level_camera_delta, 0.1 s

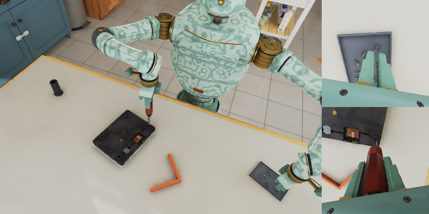R -19 698 586, 0 100 0, 22 0 98, 30. L 518 871 309, 0 100 0, -89 0 -45, 7. Base. Camera 1671, 3 78 63, 100 -4 0

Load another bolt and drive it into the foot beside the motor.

R500501500500500500490 L500500500500500500501
